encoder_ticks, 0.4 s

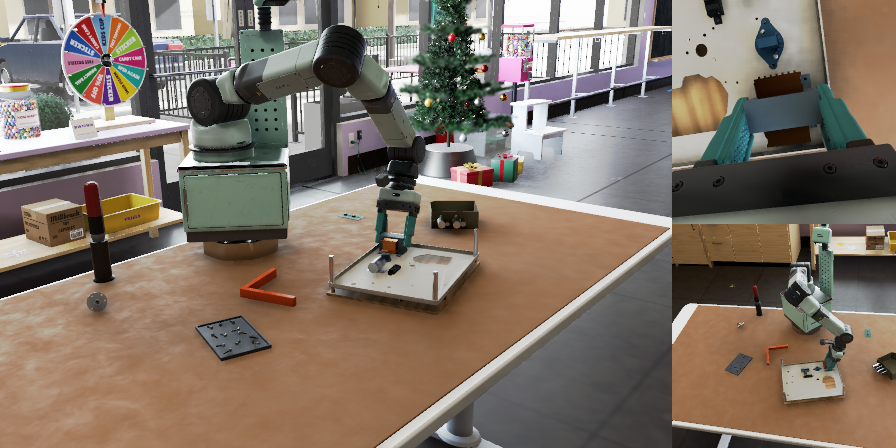R joints -49 69 45 107 -81 65 -6, 125 377 48, 33 -19 -92, -49 -87 0, 61. Camera 1654 178 572, -95 4 -30, 5 100 -2
1486,2832,2563,3270,1131,2792,1980,61

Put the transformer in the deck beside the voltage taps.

1486,2834,2562,3269,1130,2791,1981,76
